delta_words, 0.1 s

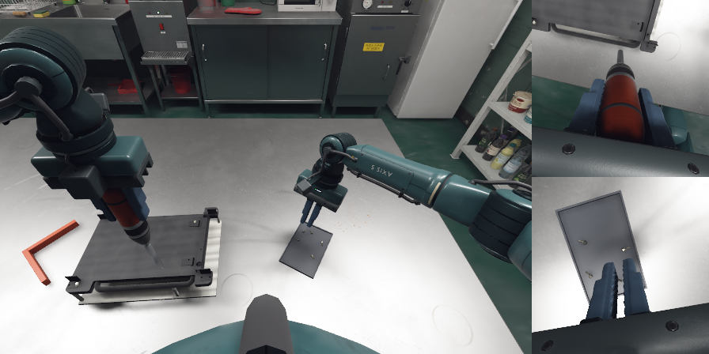R 107 531 393, -23 95 -19, -83 -8 55, 8. L -207 301 238, 0 100 0, 100 0 3, 34. Base. Head 0 44. Camera 1380, 0 69 72, 100 0 0

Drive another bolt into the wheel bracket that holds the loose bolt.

R right 8 down 25 away 26 tipaway 11 ccw 2 tipright 12 open 1 L left 54 up 2 near 1 tipaway 0 close 10 B500500500
